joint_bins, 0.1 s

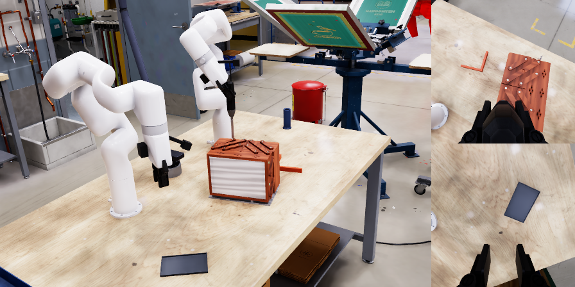R joints 21 -28 -33 129 -16 76 -67, 400 -450 289, 0 0 -100, 88 -47 0, 34. L joints 41 -26 21 118 -24 86 -89, 303 64 399, 47 26 -85, 49 -87 0, 32. Camera 1299 -1315 907, -57 73 -39, 80 59 -7

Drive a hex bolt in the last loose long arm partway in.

128 128 128 128 128 128 128 99 128 128 128 128 128 128 128 0
